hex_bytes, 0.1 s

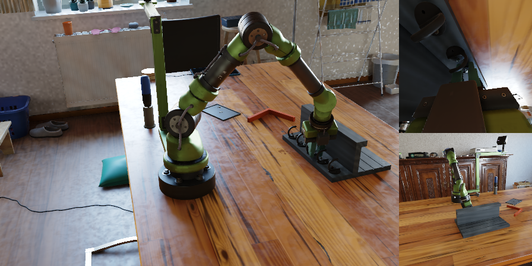R 344 653 1178, 4 94 34, -100 6 -6, 16. Camera 1447, -2 44 90, 100 4 0

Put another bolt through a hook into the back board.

800800800800800800C6C
